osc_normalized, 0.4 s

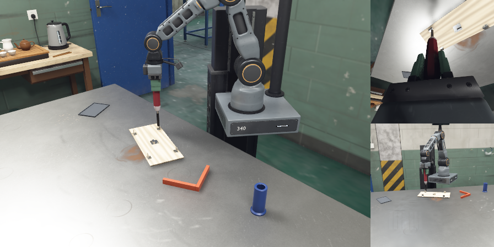R 28 -383 978, -1 0 -100, 100 -6 -1, 28. Base. Camera 1313 -375 1477, -88 8 -47, 9 100 -2

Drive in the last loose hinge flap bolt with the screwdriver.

[-0.003, -0.001, -0.050, 0.000, 0.000, 0.000, 1.00, 0.000, 0.000, 0.000]
